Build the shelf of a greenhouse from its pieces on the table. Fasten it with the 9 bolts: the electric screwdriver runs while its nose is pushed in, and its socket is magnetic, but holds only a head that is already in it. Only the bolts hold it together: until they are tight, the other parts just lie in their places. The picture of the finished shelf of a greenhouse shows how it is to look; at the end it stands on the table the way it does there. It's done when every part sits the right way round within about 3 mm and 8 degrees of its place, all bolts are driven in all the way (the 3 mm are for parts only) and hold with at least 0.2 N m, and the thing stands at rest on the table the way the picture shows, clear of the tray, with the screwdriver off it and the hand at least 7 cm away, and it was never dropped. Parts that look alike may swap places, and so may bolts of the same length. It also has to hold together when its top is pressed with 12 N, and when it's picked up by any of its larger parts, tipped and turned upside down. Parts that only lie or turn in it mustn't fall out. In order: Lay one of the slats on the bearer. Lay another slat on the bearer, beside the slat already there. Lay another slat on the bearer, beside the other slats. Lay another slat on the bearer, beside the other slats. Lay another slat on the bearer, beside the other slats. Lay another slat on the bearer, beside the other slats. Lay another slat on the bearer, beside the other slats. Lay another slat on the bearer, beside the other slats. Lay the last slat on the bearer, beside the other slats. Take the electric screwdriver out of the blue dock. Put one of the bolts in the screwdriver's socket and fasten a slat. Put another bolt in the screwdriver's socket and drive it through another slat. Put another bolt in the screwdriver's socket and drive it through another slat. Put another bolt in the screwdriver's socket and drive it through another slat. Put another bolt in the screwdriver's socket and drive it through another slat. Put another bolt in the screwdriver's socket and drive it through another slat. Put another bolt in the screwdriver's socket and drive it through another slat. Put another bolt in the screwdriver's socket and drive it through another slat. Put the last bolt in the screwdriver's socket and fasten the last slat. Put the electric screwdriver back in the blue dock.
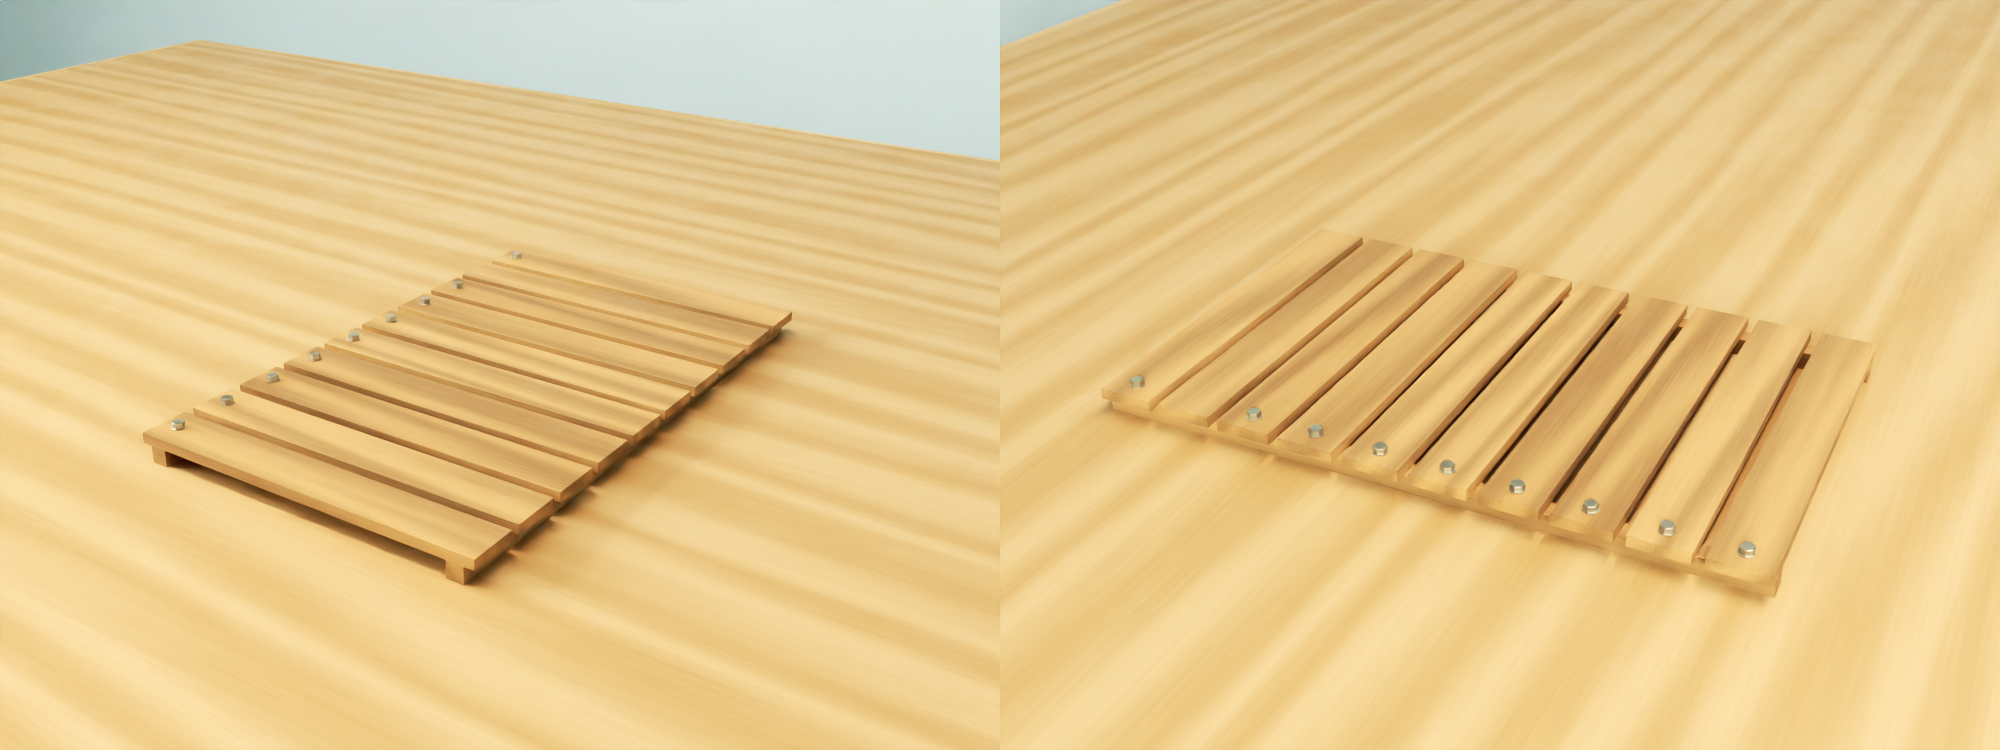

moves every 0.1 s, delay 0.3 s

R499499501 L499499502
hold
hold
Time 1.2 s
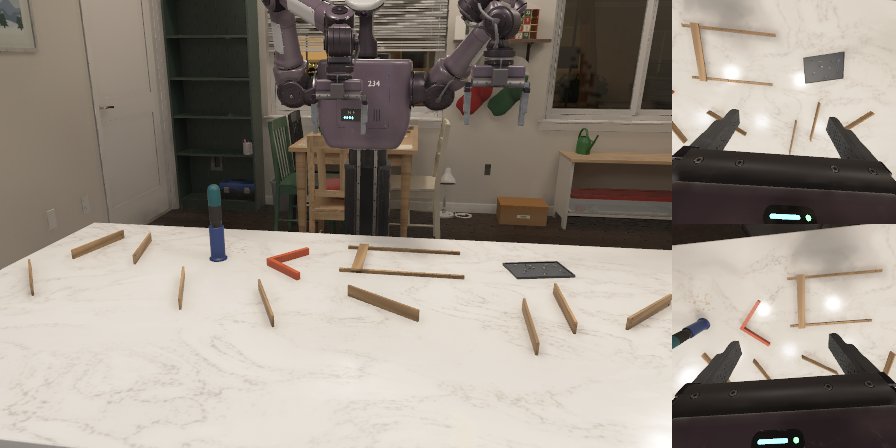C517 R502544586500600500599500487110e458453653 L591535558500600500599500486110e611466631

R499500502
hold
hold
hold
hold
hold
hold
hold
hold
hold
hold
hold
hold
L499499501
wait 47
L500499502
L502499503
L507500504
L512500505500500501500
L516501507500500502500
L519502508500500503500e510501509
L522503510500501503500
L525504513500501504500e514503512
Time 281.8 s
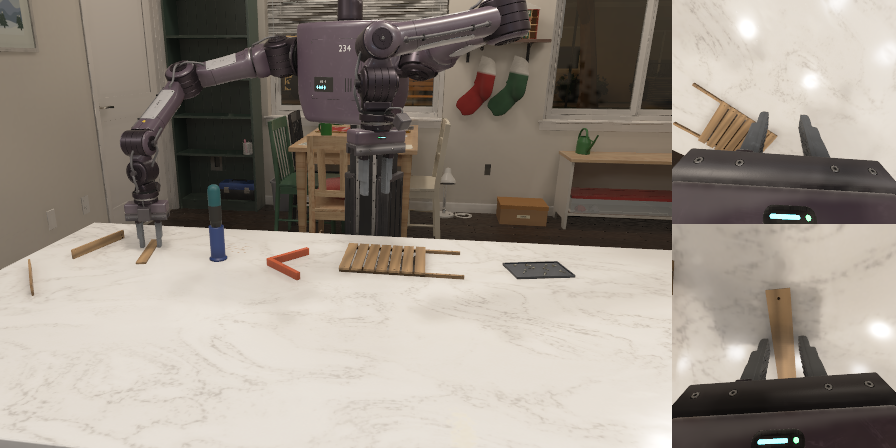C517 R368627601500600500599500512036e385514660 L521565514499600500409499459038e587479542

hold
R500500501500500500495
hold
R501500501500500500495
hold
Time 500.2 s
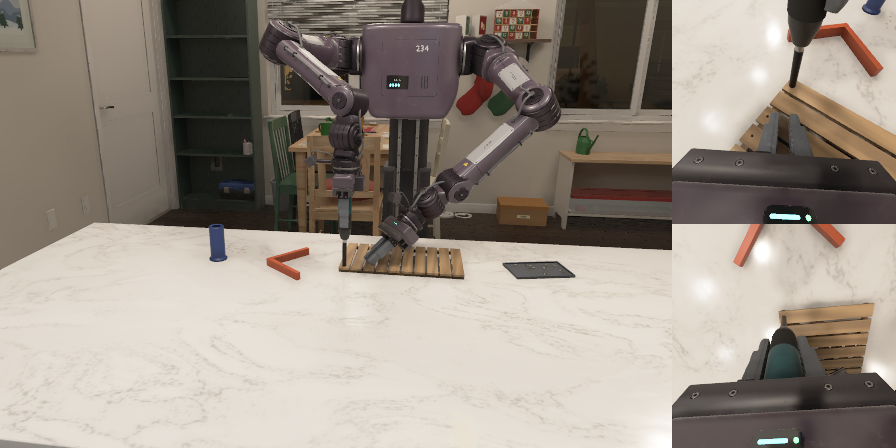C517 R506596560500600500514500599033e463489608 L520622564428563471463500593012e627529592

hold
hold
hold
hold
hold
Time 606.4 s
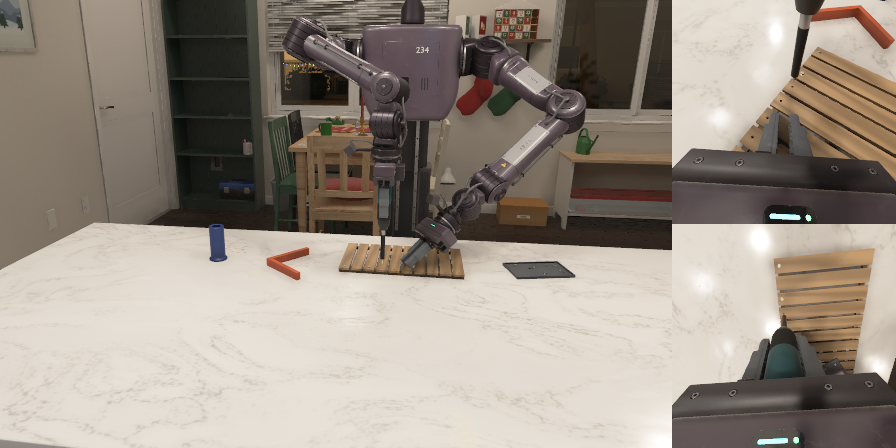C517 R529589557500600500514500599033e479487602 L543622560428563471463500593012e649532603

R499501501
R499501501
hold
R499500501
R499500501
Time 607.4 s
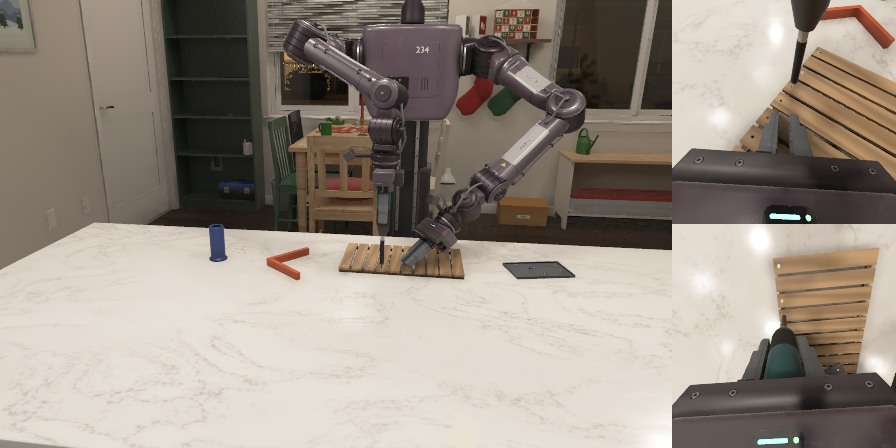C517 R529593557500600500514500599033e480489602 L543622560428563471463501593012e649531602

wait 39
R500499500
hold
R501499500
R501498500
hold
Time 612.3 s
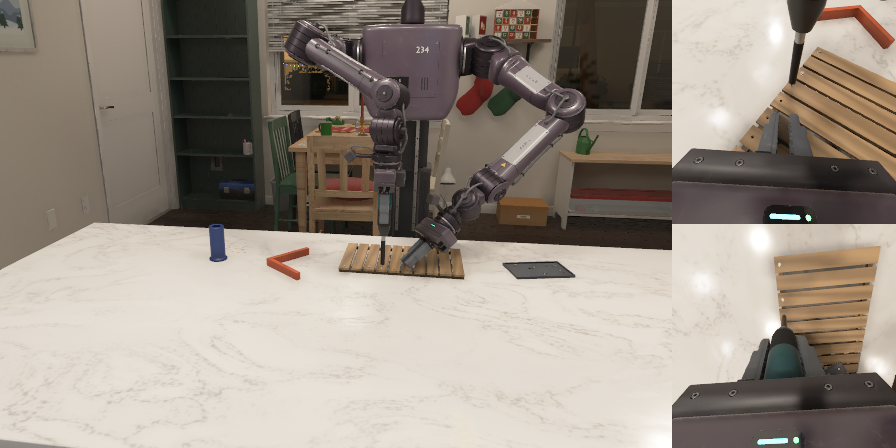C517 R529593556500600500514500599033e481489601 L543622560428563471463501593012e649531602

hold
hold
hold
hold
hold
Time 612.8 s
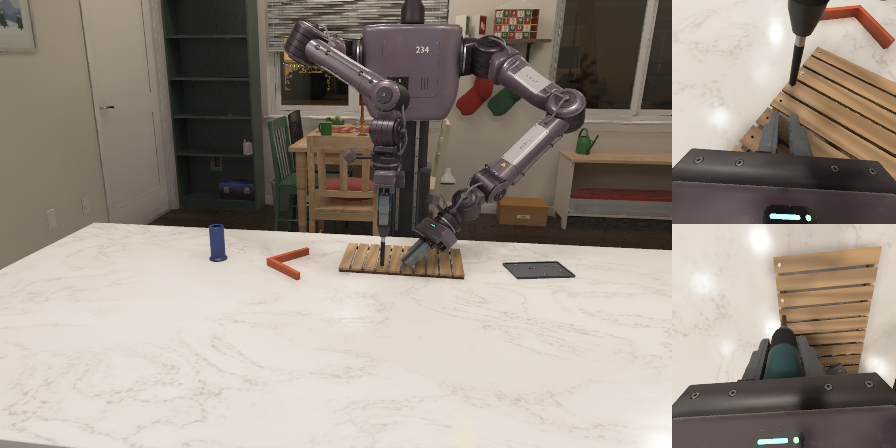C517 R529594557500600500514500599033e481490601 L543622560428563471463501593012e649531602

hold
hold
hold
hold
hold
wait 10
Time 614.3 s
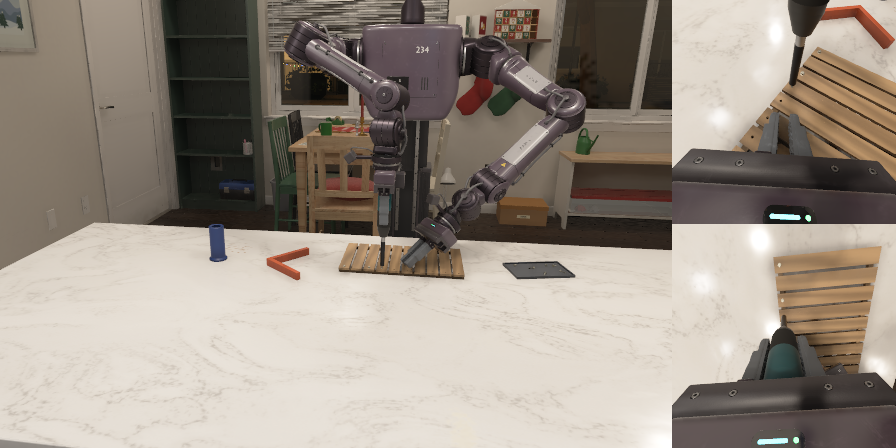C517 R529594557500600500514500599033e481490601 L543622560428563471463500593012e649531602

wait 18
R499499501
R499501501
R499503501
R500504501
R500504502
R500506502
R499506501
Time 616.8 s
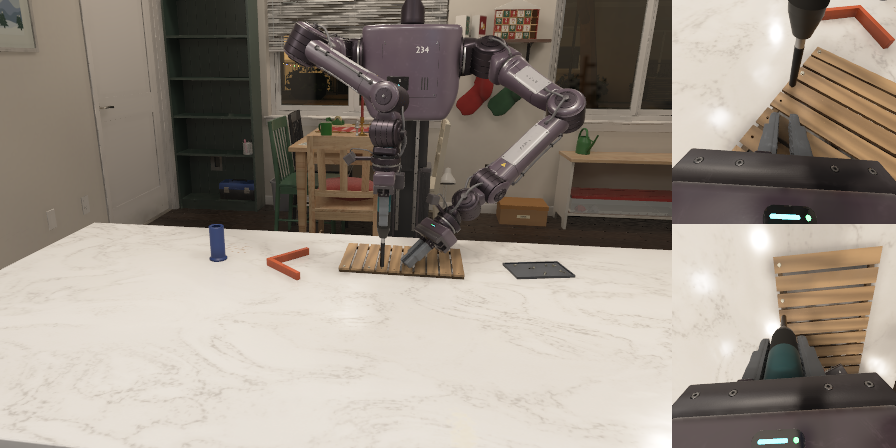C517 R529594557500600500514500599033e480490601 L543622560428563471463501593012e649531602

hold
R500504501
hold
R500505501
hold
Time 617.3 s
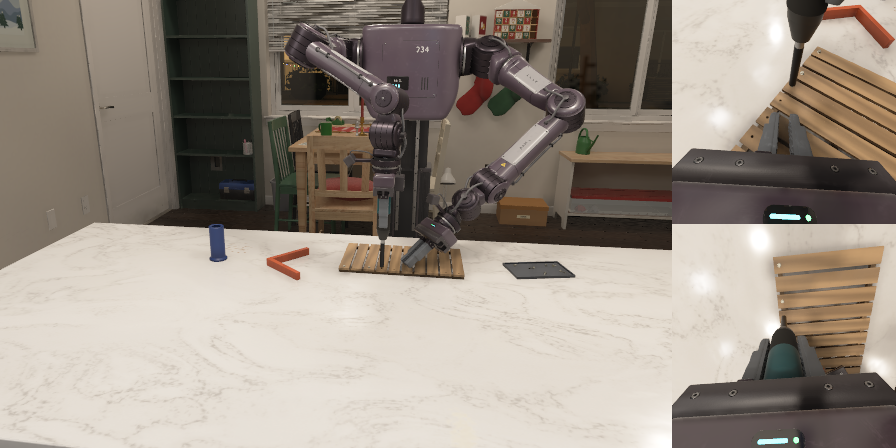C517 R529595557500600500514500599033e481491601 L543622560428563471463501593012e649531602

hold
hold
hold
hold
hold
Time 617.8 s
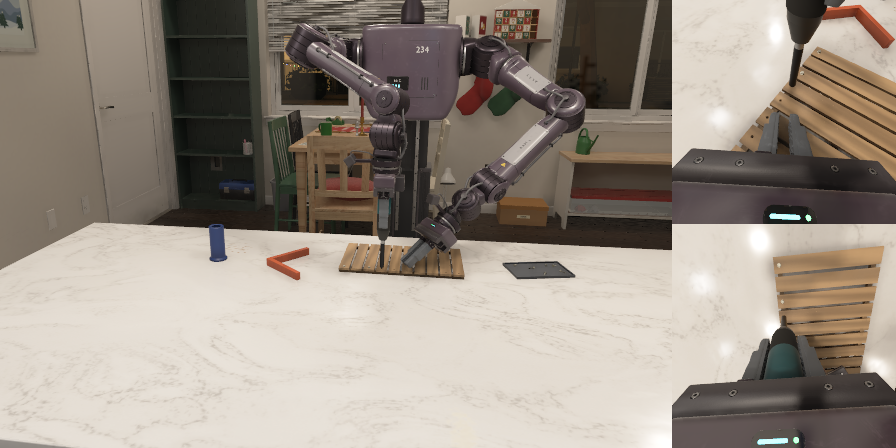C517 R529596557499600500514500599033e481491601 L543622560428563471463501593012e649531602

R500504501
hold
R500505502
hold
hold
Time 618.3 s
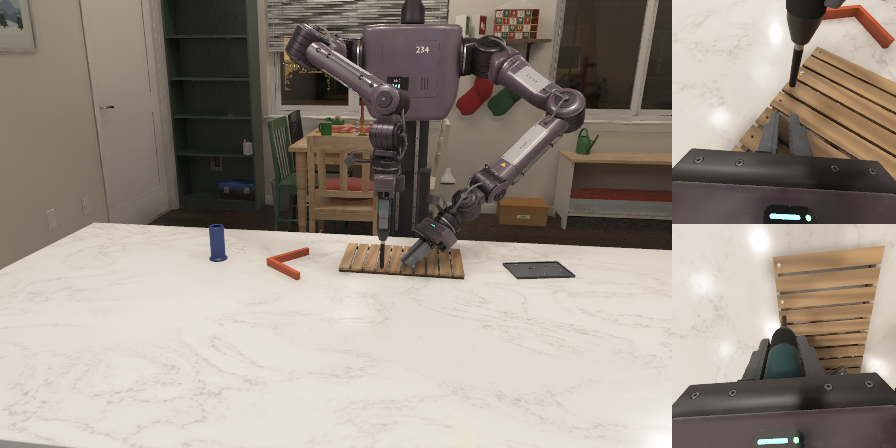C517 R529596557499600501514500599033e481491601 L543622560428563471463501593012e649531602

hold
hold
hold
hold
hold
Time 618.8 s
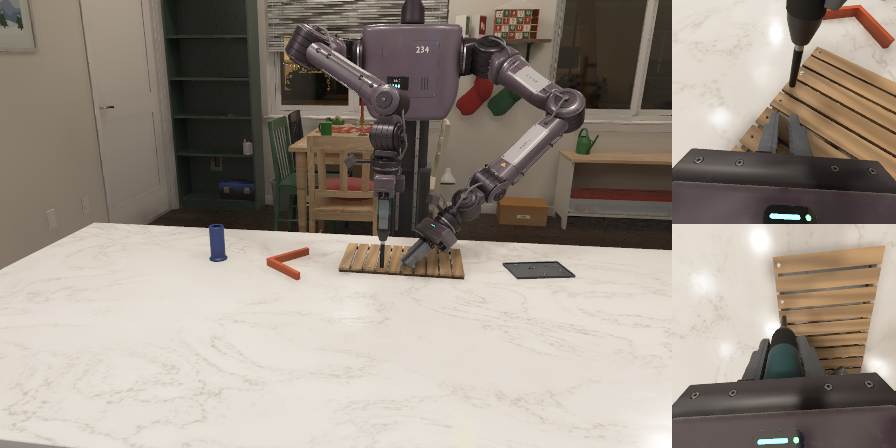C517 R529596557499600500514500599033e481491601 L543622560428563471463501593012e649531602

hold
hold
R500505501
hold
hold
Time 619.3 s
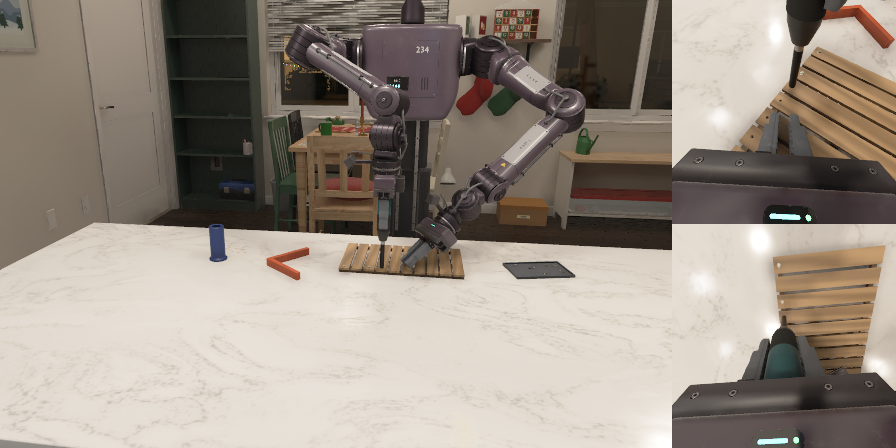C517 R529596557499600500514500599033e481491601 L543622560428563471463501593012e649531602

hold
hold
R500505501
hold
hold
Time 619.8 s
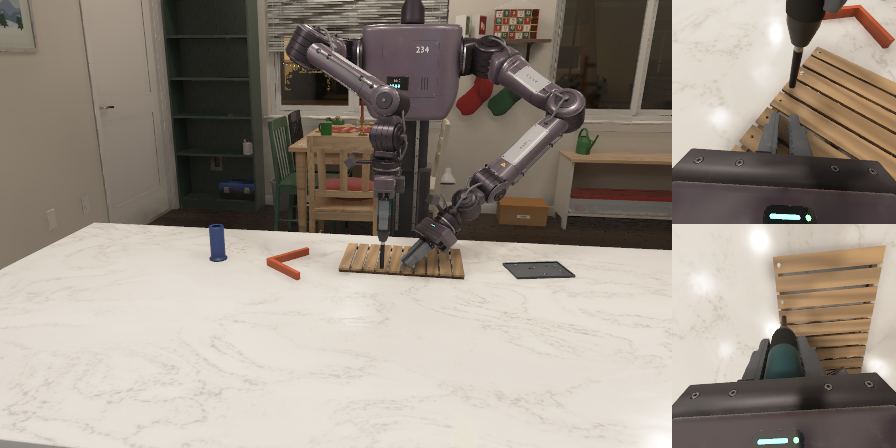C517 R529596557499600500514500599033e482492601 L543622560428563471463501593012e649531602

hold
hold
hold
hold
hold
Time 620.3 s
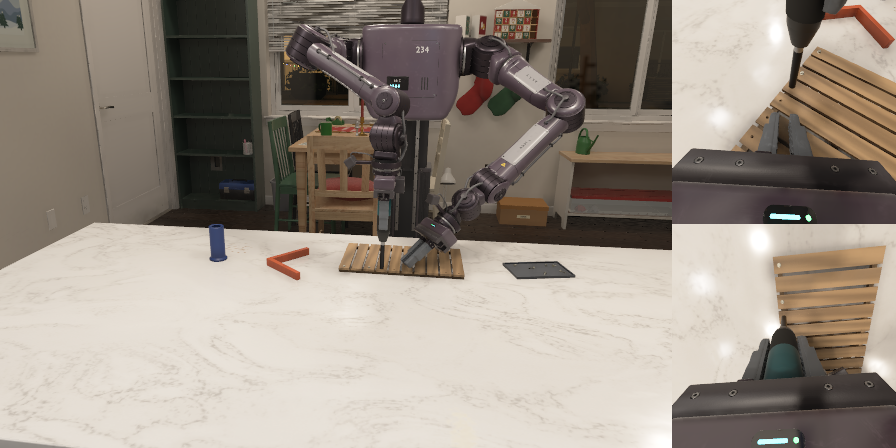C517 R529597557499600501514500599033e482492601 L543622560428563471463501593012e649531602

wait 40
R500504501
R500501501
R500498501
R500494501
R500490501
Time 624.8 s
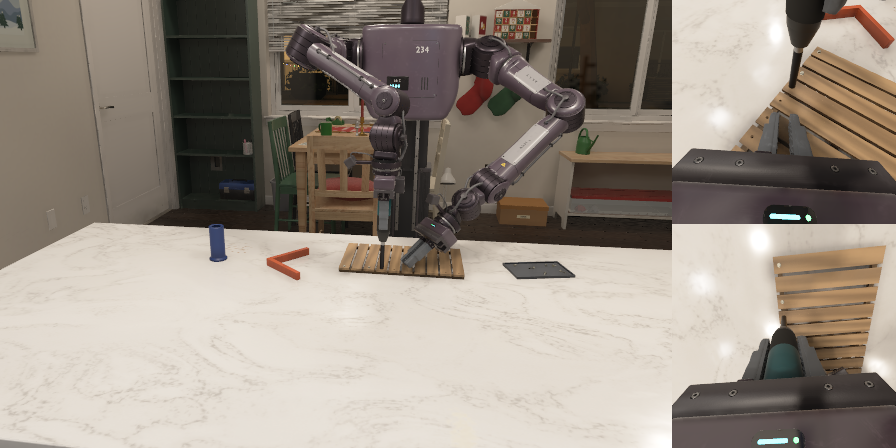C517 R529597557499600500514500599033e482492601 L543622560428563471463501593012e649531602

R500483501
R500477501 L501503503
R498473501 L501501503
R498468498e501482503 L502495503501500498500
R498464496 L503485502501500497500
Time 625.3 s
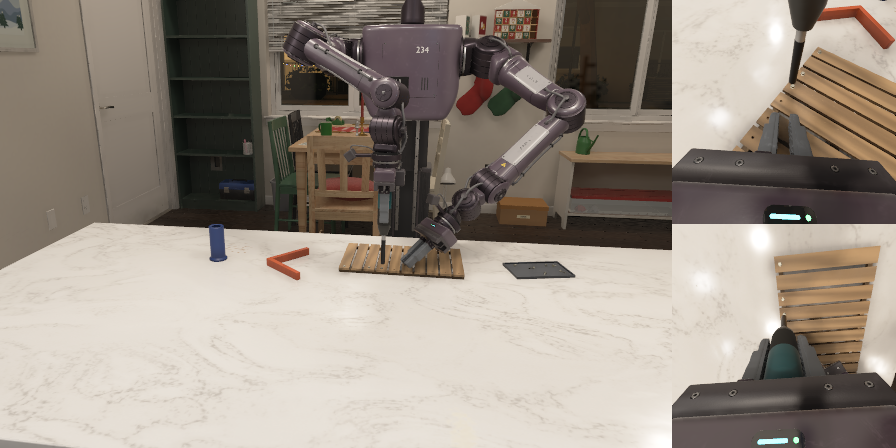C517 R529591557500600500514500599033e480489602 L543622560428563471463500593012e649531602

R499465496 L509477501503500493500
R499472497 L520477502506499485500
R499481498 L531482503510496477500
R499491500 L540490504514489472500
L544496503516480470500
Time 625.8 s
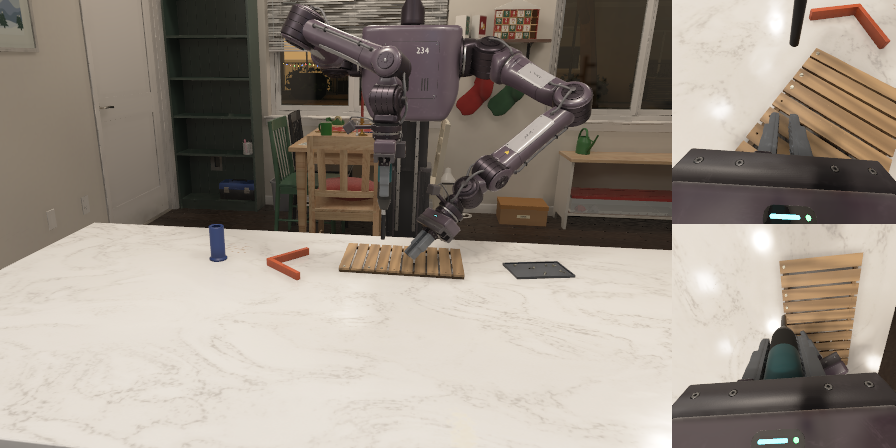C517 R529574554500600500514500599033e479480604 L547616561434570474463500593012e652526602

L544499503518471471500e471486480
L543497504519465476500
L543494505517460482500
L545492506514457488500
L544488506508455495500
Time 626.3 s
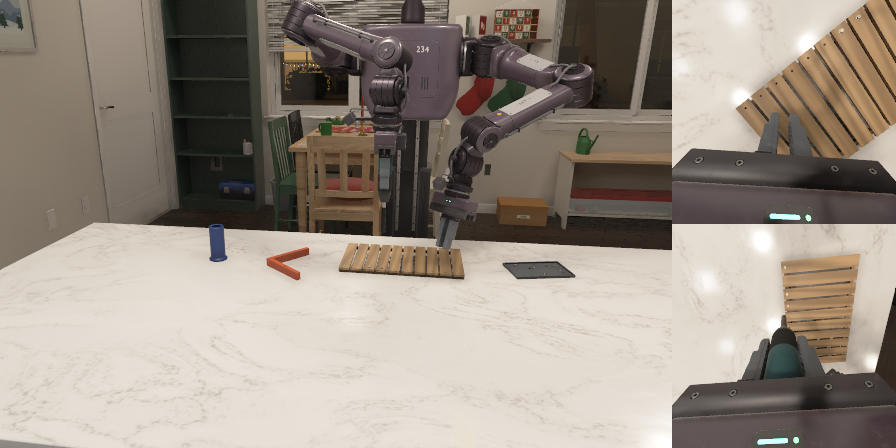C517 R529571554500600500514500599033e479477604 L569611562482598487433498574012e648514595

L539488505503458498500
L529491504501468499500
L518495502500480499500
L507498501500491499500
hold
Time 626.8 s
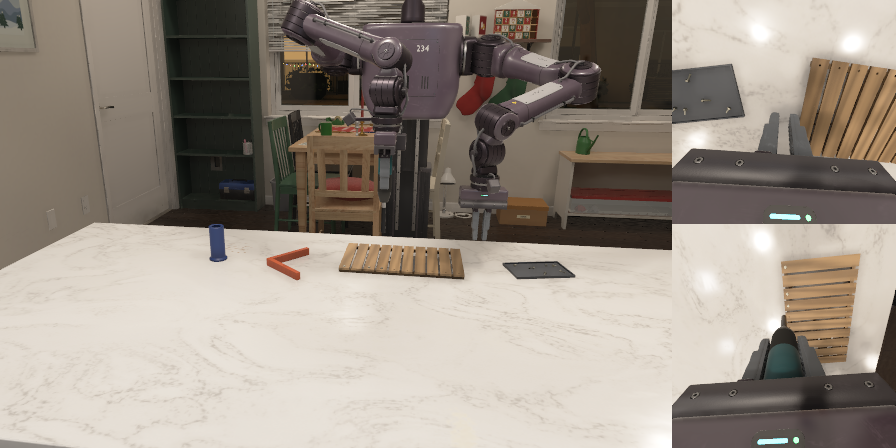C517 R529571554500600500514500599033e479477604 L592606565499600499400499505012e652513597

L499499501500500500500
hold
hold
hold
hold
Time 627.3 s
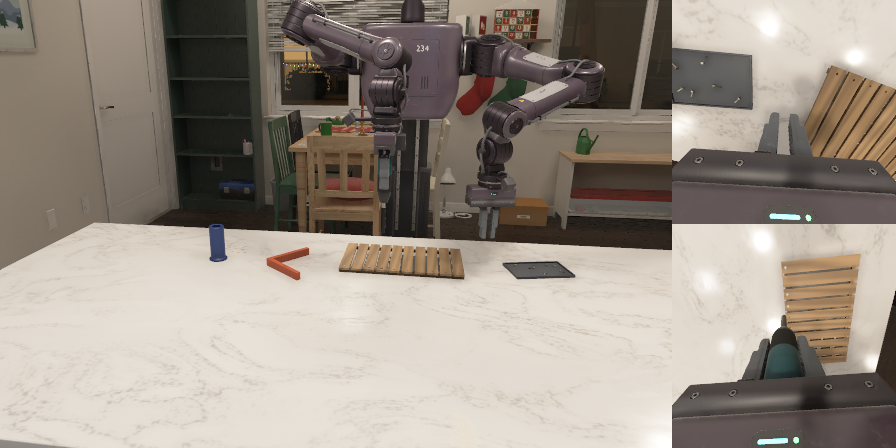C517 R529571554500600500514500599033e479477604 L595606565500600500400500492012e655512600

hold
B500501500
L499499501 B498508500
B495520500
B492533500
B489543500
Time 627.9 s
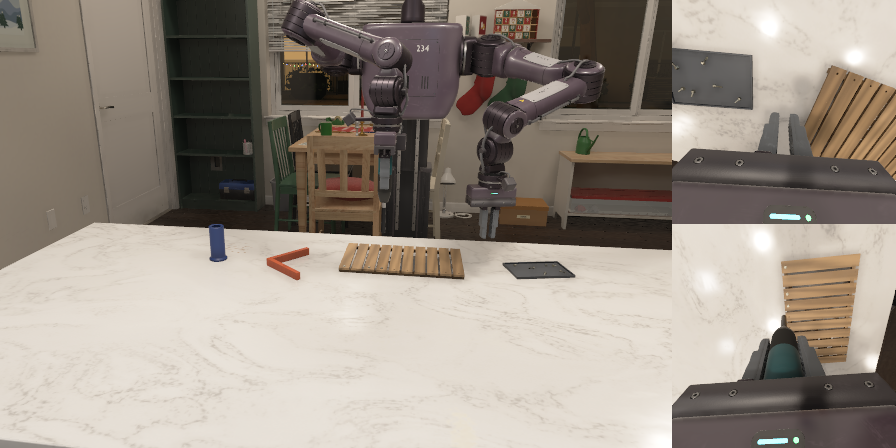C517 R529571554500600500514500599033e479477604 L595606565500600500400500492012e656512600

B488548501
B488547501
B490540500
B493528500
B497514500
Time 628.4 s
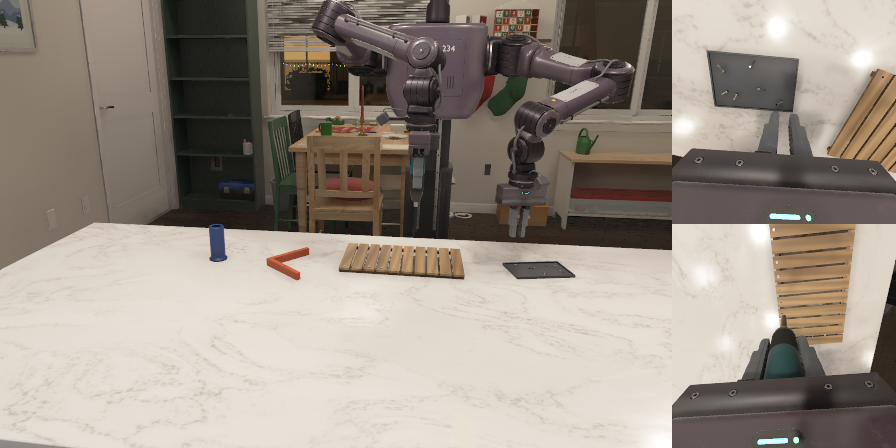C517 R548571556500600500514500599033e498477606 L614606567500600499400500492012e675512602

hold
hold
hold
hold
hold
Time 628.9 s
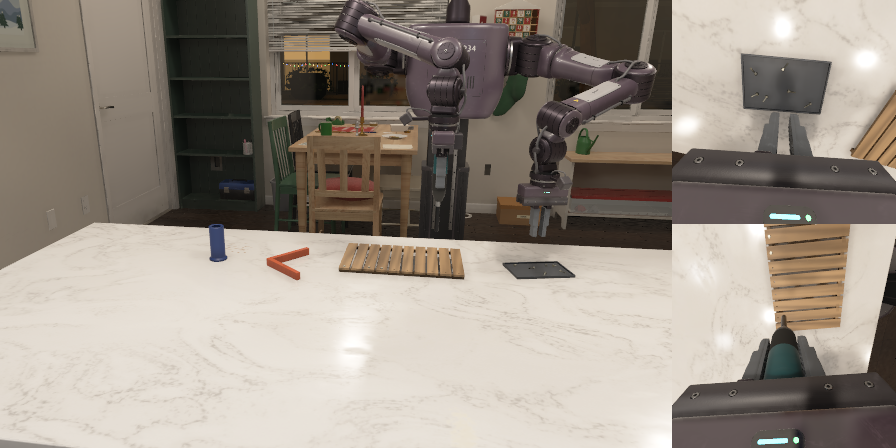C517 R561571557500600500514500599033e511477607 L627606568500600499400500492012e687512602

hold
hold
hold
hold
hold
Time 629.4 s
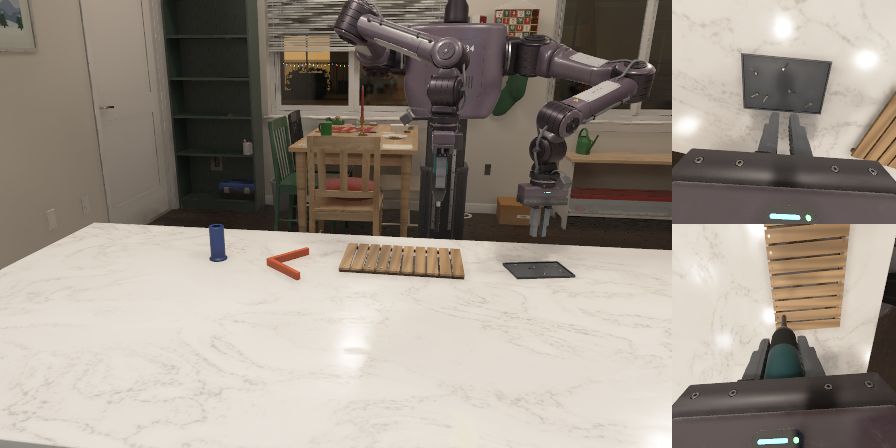C517 R562571557500600500514500599033e511477607 L628606568500600499400500492012e688512603

hold
hold
hold
hold
hold
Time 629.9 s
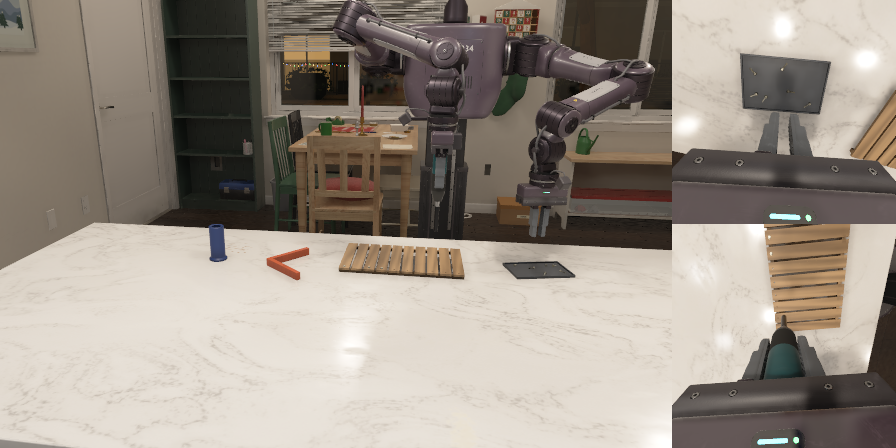C517 R561571557500600500514500599033e511477607 L627606568500600499400500492012e688512603

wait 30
L499500501500498500500
L498502501500492500500
L497505500500485500500
L495508498500475500500
L493510498500466500500
L492512498500461500500
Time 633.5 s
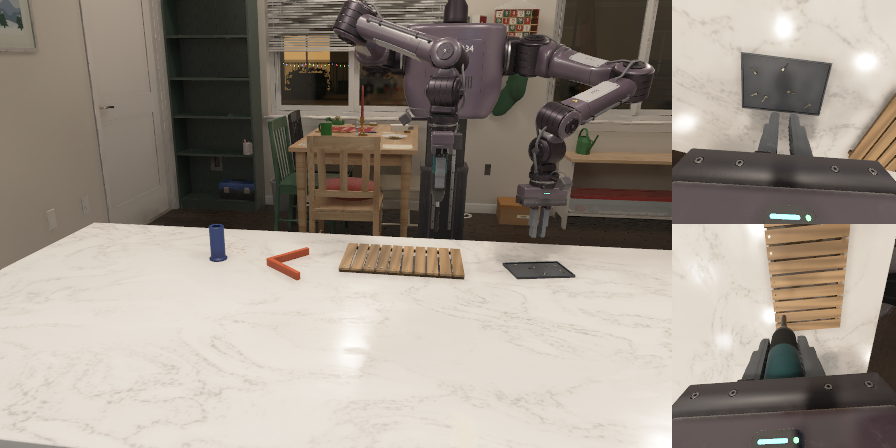C517 R561571557500600500514500599033e511477607 L627606568500600500401500486012e687513603

L491513498500459500500
L492513498500458500500
L492513498499459500500
L493512499499461499500
L494510499500465499500
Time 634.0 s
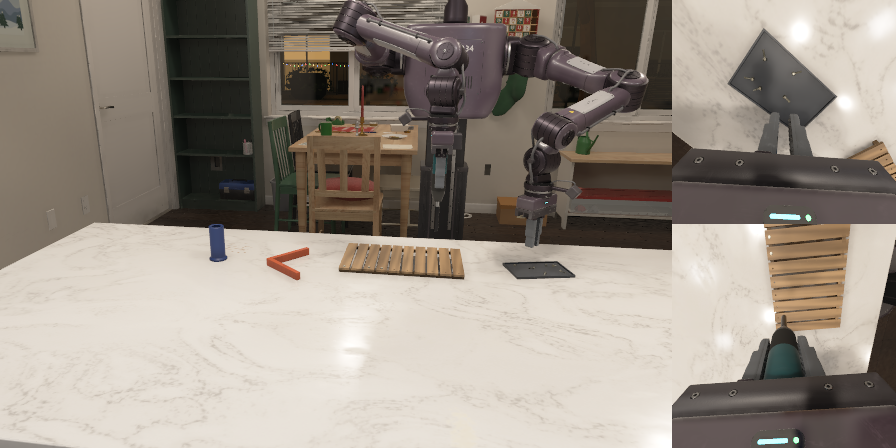C517 R561571557500600500514500599033e511477607 L623613566500600500428500430012e683519602

L495507499500474500500e492505498
L496504500500484500500
L498501501500493500500
hold
L500499501
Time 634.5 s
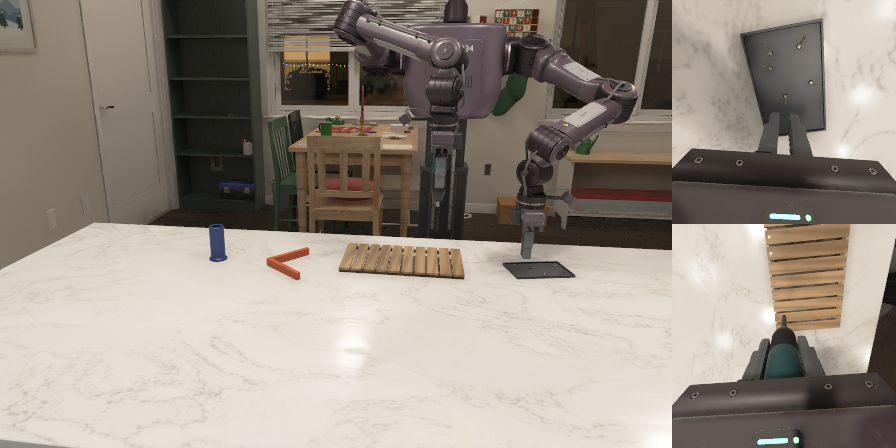C517 R561571557500600500514500599033e511477607 L620619565500600500484500401012e679525601

L500499501499500500500
hold
L499499502500500500500
hold
hold
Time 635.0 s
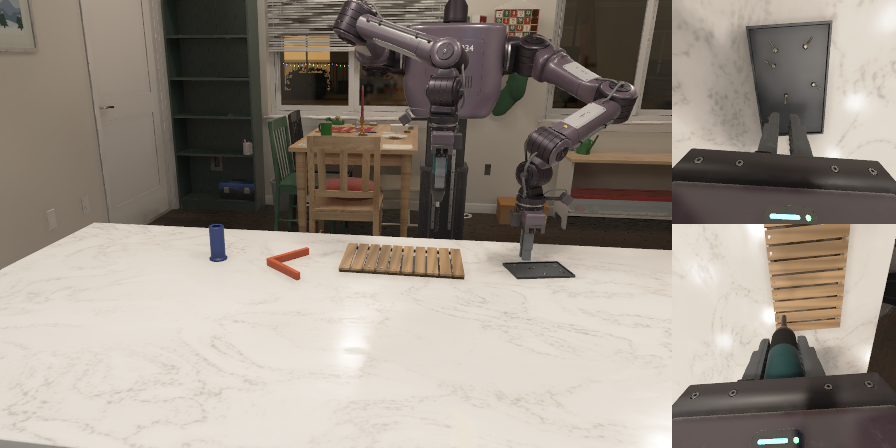C517 R561571557500600500514500599033e511477607 L620620565500600500494500400012e678525601

L500499501
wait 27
L501502501
L506507501500501500500
L508510501500502500500
L505510500
L501508500
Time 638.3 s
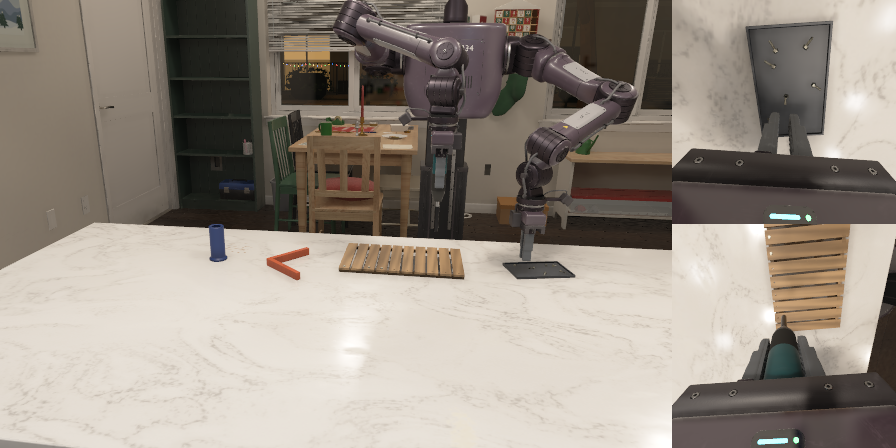C517 R561571557500600500514500599033e511477607 L620620565500600500494500400012e678525602

L499506501
L500504501
L500502502
L500501502
hold
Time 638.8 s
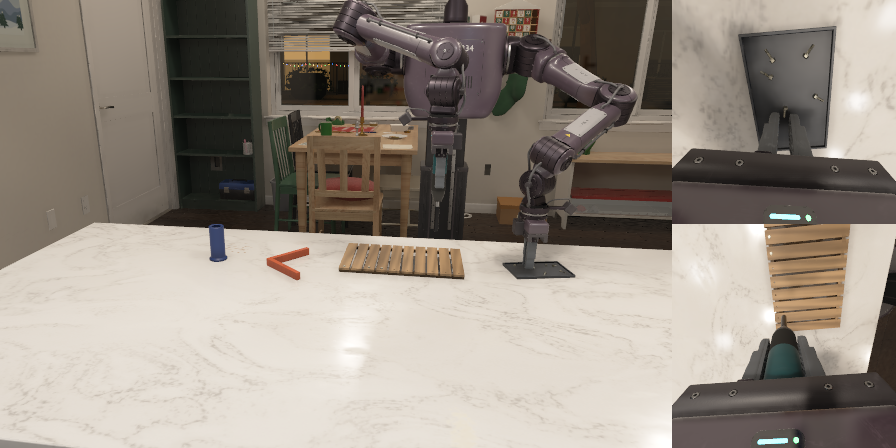C517 R561571557500600500514500599033e511477607 L622626564500600500493500400012e679527602

L500500501
L499501501
L499501501500500500497
L499501501500500500508
hold
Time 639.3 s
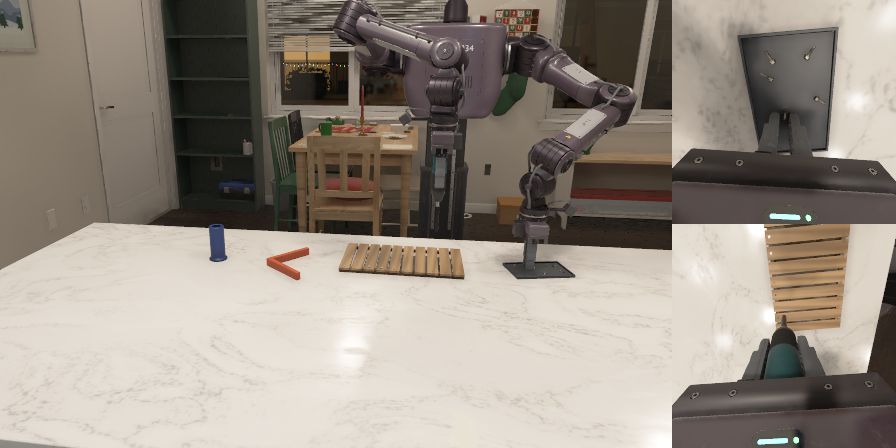C517 R561571557500600500514500599033e511477607 L623626565500600500493500400012e679527603

hold
L499501502500500500497
hold
hold
hold
hold
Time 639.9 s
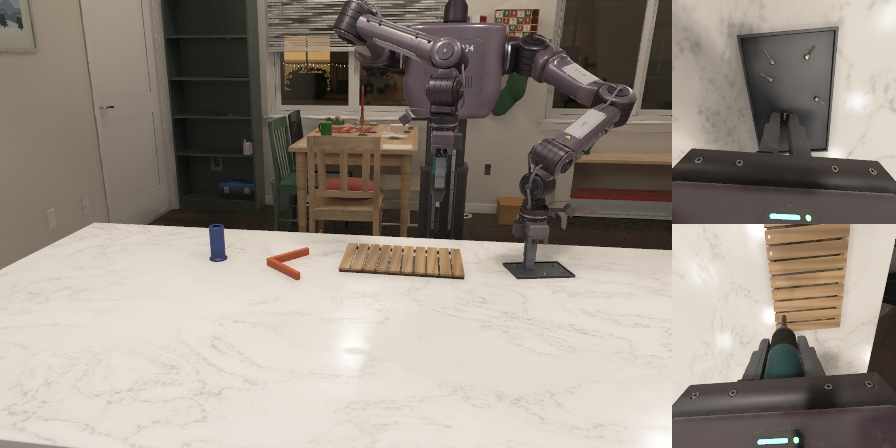C517 R561571557500600500514500599033e511477607 L622627565500600500493500400010e678527603

L500501501500500500497
hold
hold
hold
hold
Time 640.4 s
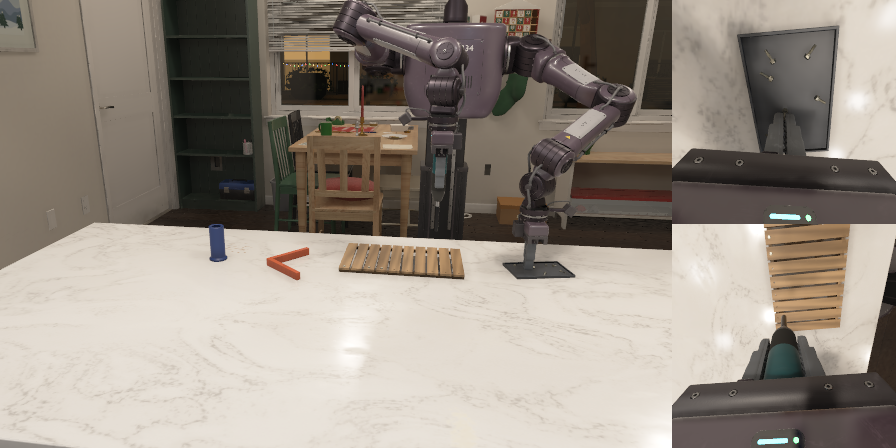C517 R561571557500600500514500599033e511477607 L622627565500600500492500400002e679527603

L500501501499500500508
hold
hold
hold
hold
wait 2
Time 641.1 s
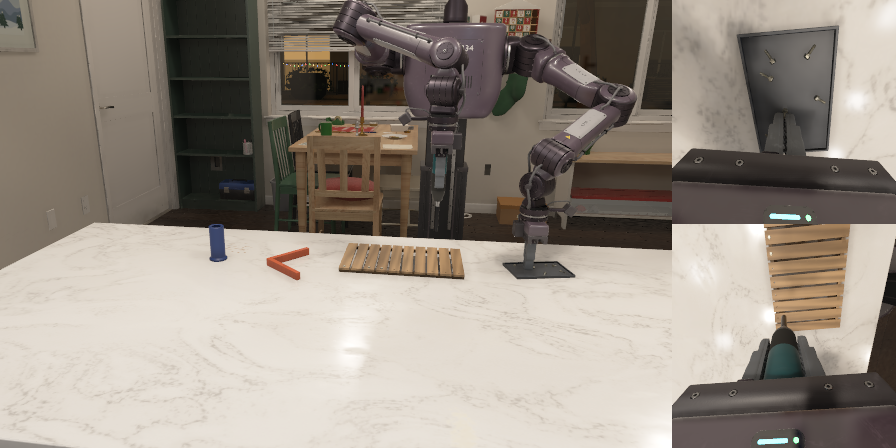C517 R561571557500600500514500599033e511477607 L622627565500600499492499400002e679527603

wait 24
L500500501
L499495502500501499500
L497488502500504499500
L492478501500514500500
R499498503 L488472501500525500500
L482472500500537500500
L478476500500547499500e483478482
L477484499497550497500
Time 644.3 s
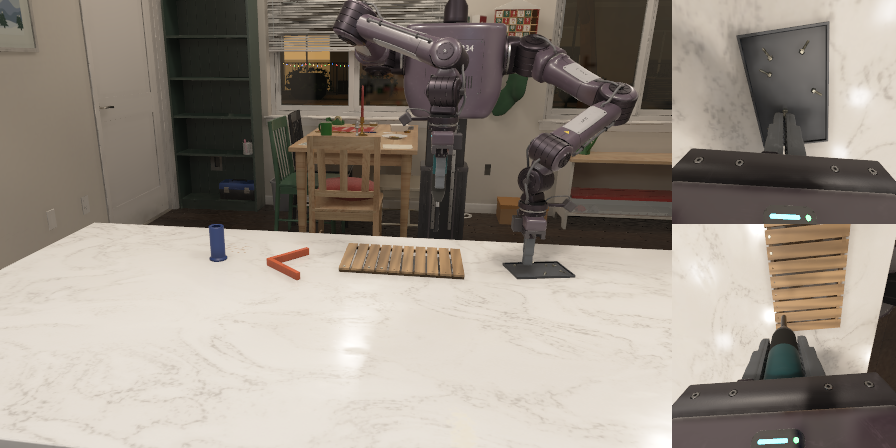C517 R561571557500600500514500599033e511477607 L621622565500600499482499402002e679525602

L477491497493550496500e481485487
L477497497486548495500
L478498495480547495500
L477497495477547498500
L475496496476546502500
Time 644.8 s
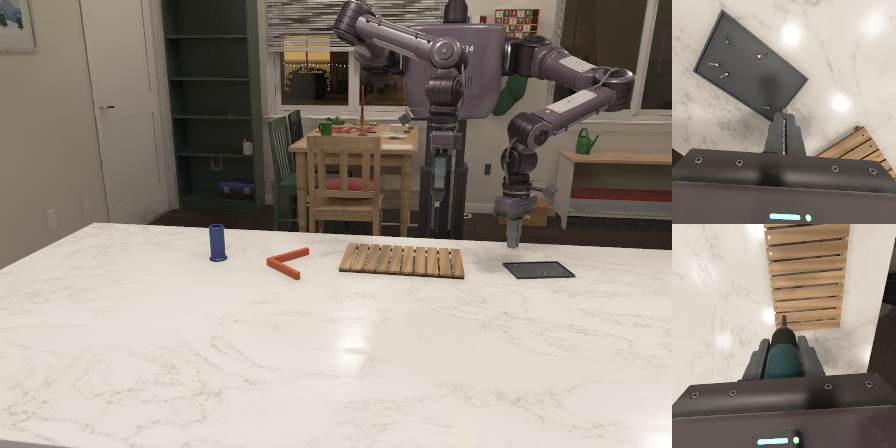C517 R561571557500600500514500599033e511477607 L611612564502600496420499440002e672516594

L474497497477543506500
L474498498479541509500
R500499501 L474497499481540513500
L473495500482541516500
L470493501483540521500
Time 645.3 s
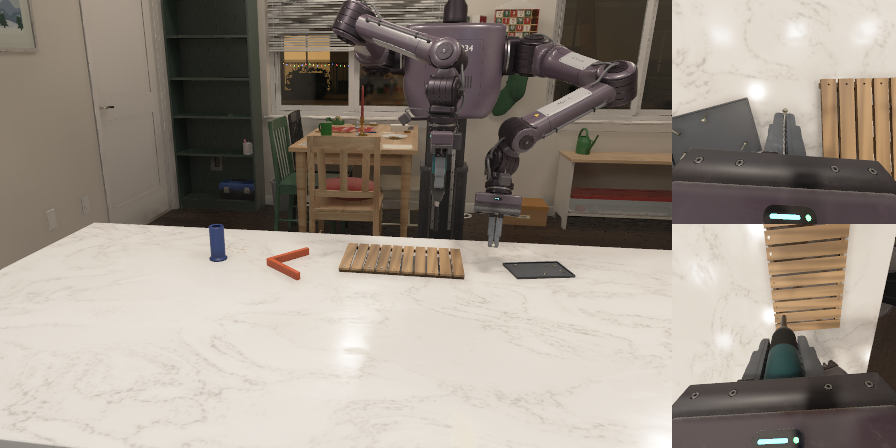C517 R561571557500600500514500599033e511477607 L598611560487591460404498526002e676513596

L467492502483537526500e504525510
L464493501483529531500
L462496499484517535500
L463498498488508532500
L468501499492503524500
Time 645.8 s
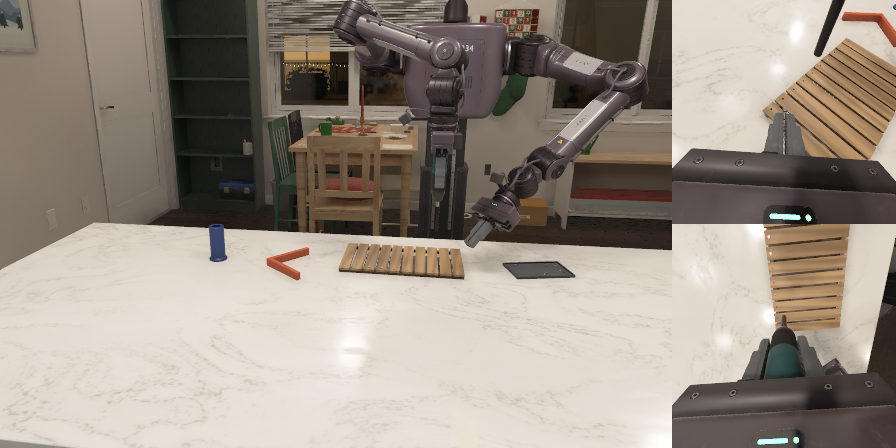C517 R561571557500600500514500599033e511477607 L582609560433564463449497586002e684516601

L476502498496500514500
L485502499499499506500
L493500499
L497499500500500500500
hold
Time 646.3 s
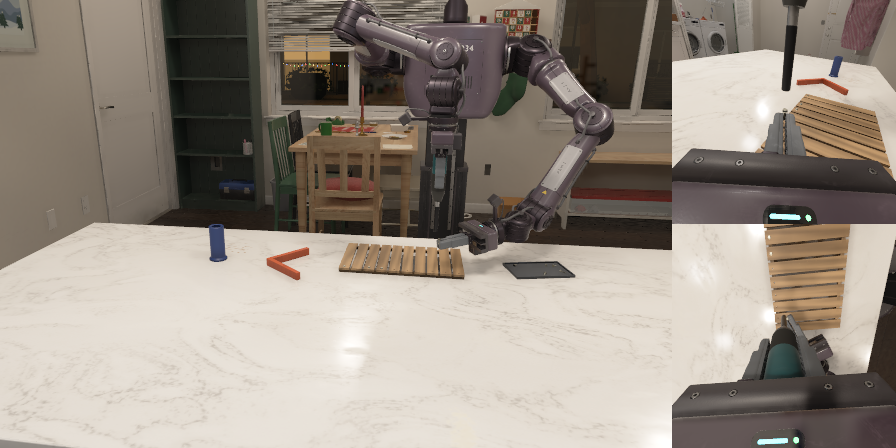C517 R561571557500600500514500599033e511477607 L562609558405512472472500596002e668541606

hold
hold
hold
hold
hold
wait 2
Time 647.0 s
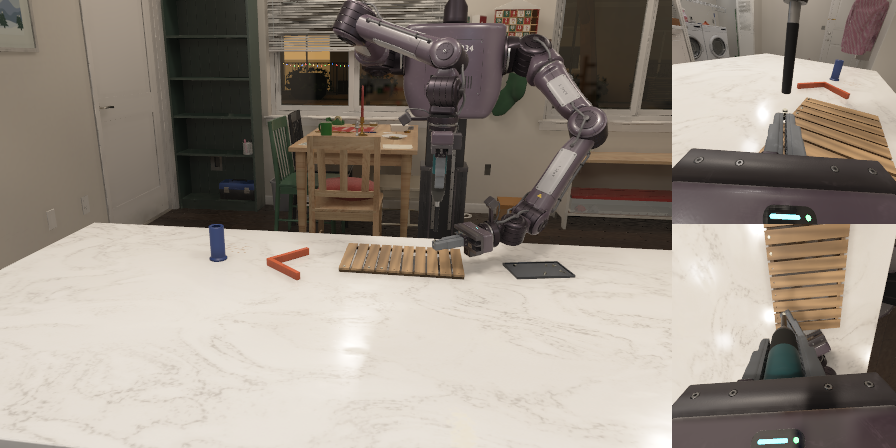C517 R561571557500600500514500599033e511477607 L561609557405510471471500596002e666542606

hold
hold
hold
hold
hold
hold
hold
hold
hold
hold
L500499501
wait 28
R500501502
R500504502
R500506502
R500506502
R499505502
R499503501
R499502501
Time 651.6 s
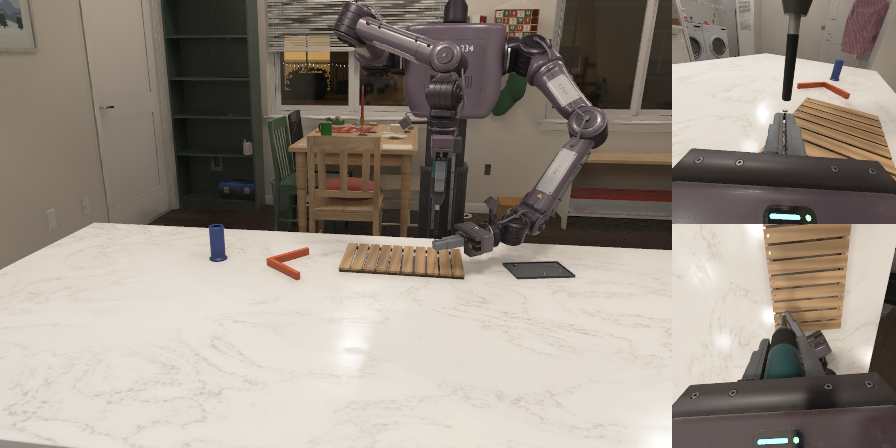C517 R561573557500600500514500599033e511478607 L561609557405510471471500596002e666542606

R500501501
R500500501
R499500502
R499500502
hold
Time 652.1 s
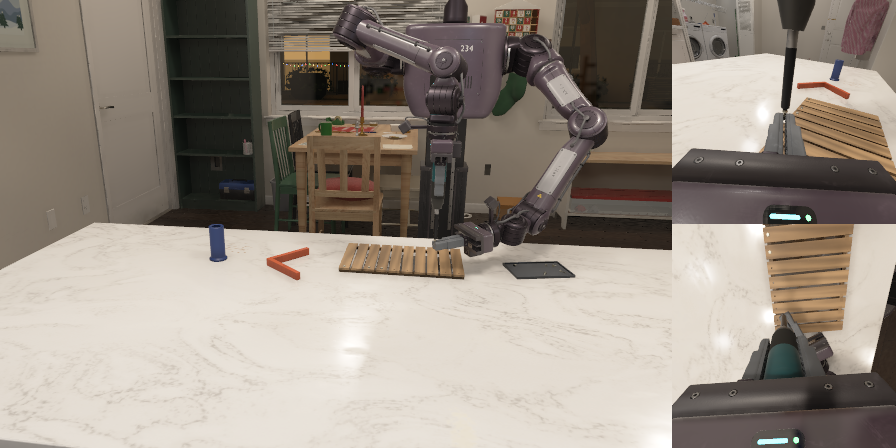C517 R561576557500600500514500599033e511480606 L561609557405510471471500596002e666542606

R500499502
R500500502
hold
hold
hold
hold
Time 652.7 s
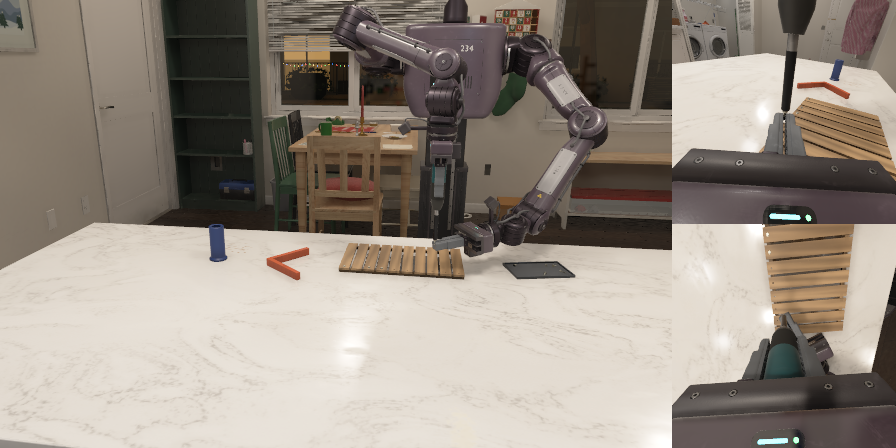C517 R561577557500600500514500599033e511480606 L561609557405511471471500596002e666542606

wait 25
R500500502
R500501502
R500502502
R500503502
R500503502
R500504501
R500504501
R500504502 L499496501499500501508
